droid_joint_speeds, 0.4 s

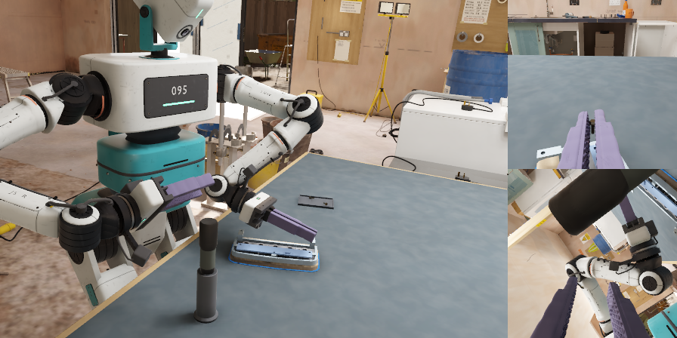R joints 44 73 -60 104 -8 63 -148, 394 -148 236, -1 100 2, -71 0 -71, 39. L joints 86 5 -132 113 -160 115 151, 500 114 77, 91 32 -26, 36 -92 14, 8. Torso joints 300. Base. Camera 1008 -716 566, -61 72 -33, 75 66 6

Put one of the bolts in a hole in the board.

[0.00, 0.00, 0.00, 0.00, 0.00, 0.00, 0.00, 0.69, -0.07, -0.03, -0.04, -0.08, -0.04, -0.02, 0.01, 1.00, 0.000, 0.000, 0.000, 0.000]
